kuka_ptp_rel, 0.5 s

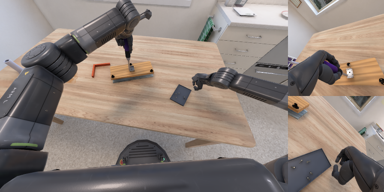R joints 77 75 -89 116 44 -55 63, 471 -353 57, 0 1 -100, 99 -12 0, 1, tips 17 36 106, 18 59 108, 7 44 74, -10 40 66, -21 39 60. L joints 94 10 -76 65 49 -93 81, 650 50 214, 0 -7 -100, -87 -49 3, 17, tips 15 -28 123, 23 -55 124, 5 -65 125, -10 -44 56, -22 -42 51. Torso joints 241. Base. Head -3 53. Camera 110 -7 555, 53 -3 -85, -6 -100 0

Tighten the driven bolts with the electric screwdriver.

R: GRIP(0.8)
L: PTP_REL {A1 0.08, A2 -0.93, A3 -0.03, A4 -1.44, A5 -0.14, A6 0.41, A7 -0.34}
L: GRIP(1.7)
